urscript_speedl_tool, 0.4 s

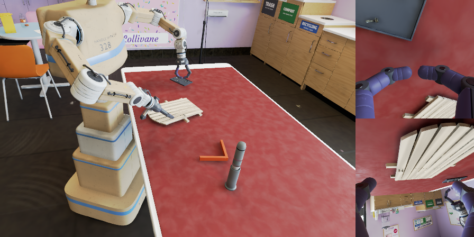R -36 652 1045, 42 65 64, -73 -18 66, 110, tips 0 -64 146, 0 63 147. L 82 695 1545, 15 96 -24, 92 -22 -32, 7, tips 0 12 130, 0 -11 131. Base. Camera 758, 3 56 83, 100 -6 0

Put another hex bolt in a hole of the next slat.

speedl(in_tool([0.000, 0.000, 0.000, 0.00, 0.00, 0.00]), a=5) # right
rq_move(33) # right
set_thumb([0.000, 0.000, 0.000]) # right
set_index([0.000, 0.000, 0.000]) # right
speedl(in_tool([0.145, -0.064, 0.010, 0.43, 0.11, 1.56]), a=5) # left
rq_move(240) # left
set_thumb([0.000, 0.000, 0.000]) # left
set_index([0.000, 0.000, 0.000]) # left
set_base([0.000, 0.000, 0.000])
